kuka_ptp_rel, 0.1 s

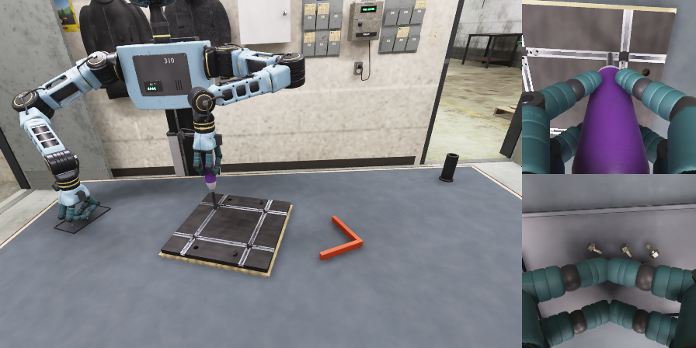R joints 51 58 -85 102 -118 71 71, 405 -275 3, -2 -5 -100, -93 38 0, 0, tips 19 -6 108, 19 5 107, -19 5 107, -19 -5 107. L joints 84 58 -96 122 82 -80 52, 394 188 167, 0 -3 -100, -98 22 0, 9, tips 21 12 129, 19 -13 130, -19 -6 127, -19 7 127. Torso joints 726. Base. Camera 1162 385 548, -89 -4 -46, -2 100 -5

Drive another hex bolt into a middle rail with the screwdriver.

R: PTP_REL {A1 0.47, A2 0.29, A3 0.32, A4 0.80, A5 0.37, A6 0.82, A7 0.19}
R: GRIP(0.1)
L: GRIP(0.0)
